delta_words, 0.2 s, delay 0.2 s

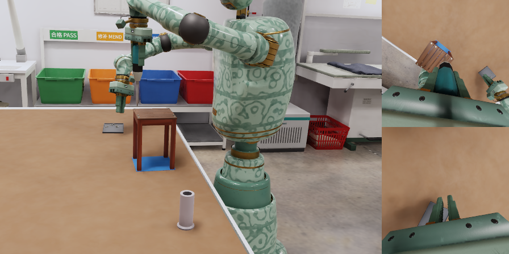R -293 467 1794, -2 93 -36, -62 -29 -73, 12. L -179 203 1483, 0 100 1, -63 -1 78, 34. Base. Camera 588, 1 28 96, 100 -5 0

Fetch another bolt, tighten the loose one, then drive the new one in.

R left 39 down 41 away 81 tipaway 14 ccw 16 tipleft 9 L right 5 up 1 near 33 tipaway 0 close 34 B500500500
